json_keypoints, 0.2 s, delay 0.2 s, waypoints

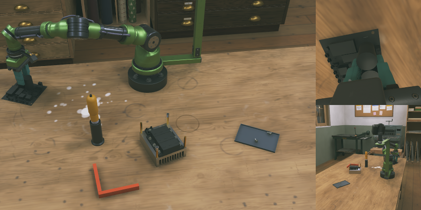R -18 -518 46, 0 0 -100, -90 43 1, 34. Camera 1372 -139 1070, -74 10 -66, 13 99 0
{"arm": {"points": [-17.7, -518.4, 166.3, 6.3, -529.8, 46.2, -42.9, -506.6, 46.5]}}

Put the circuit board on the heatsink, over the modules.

{"arm": {"points": [-14.9, -515.7, 189.3, 3.3, -523.6, 69.3, -33.1, -506.9, 69.3]}}
